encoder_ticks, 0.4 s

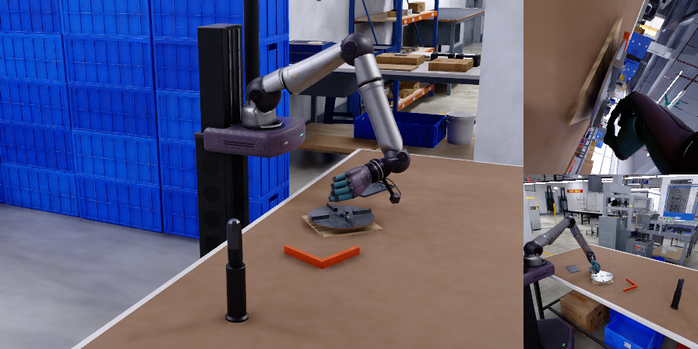R joints 1 64 -13 89 129 -81 -107, 380 -243 54, -90 -24 -35, 25 -97 2, 0, tips 18 40 106, 19 52 108, 7 44 71, -10 41 62, -21 39 57. Torso joints 632. Base. Camera 1054 -1987 682, -43 86 -29, 89 45 -1
2058,2772,1904,3056,3517,1125,836,0,18,40,106,19,52,108,7,44,71,-10,41,62,-21,39,57,632,0,0,2048

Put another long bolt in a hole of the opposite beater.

2060,2778,1905,3055,3517,1129,841,0,18,40,105,20,51,107,6,43,71,-10,41,62,-21,39,57,632,0,0,2048
